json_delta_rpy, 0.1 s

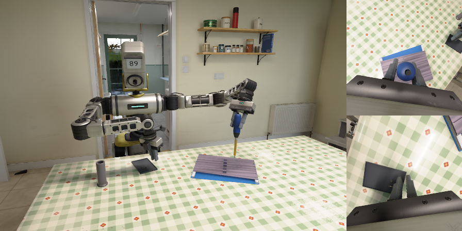R 336 52 71, -13 18 -97, 76 65 2, 12. L 470 430 254, 28 -43 -86, -84 -55 0, 34. Base. Camera 1322 -116 554, -93 25 -25, 26 96 0

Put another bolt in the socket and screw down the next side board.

{"right": {"position": {"x": -9.8, "y": -12.4, "z": -6.8}, "rotation": {"roll": -2.9, "pitch": -2.5, "yaw": 0.5}}, "left": {"position": {"x": 5.9, "y": 21.5, "z": -4.6}, "rotation": {"roll": 0.0, "pitch": -0.4, "yaw": 1.2}, "grip": 0.00}}
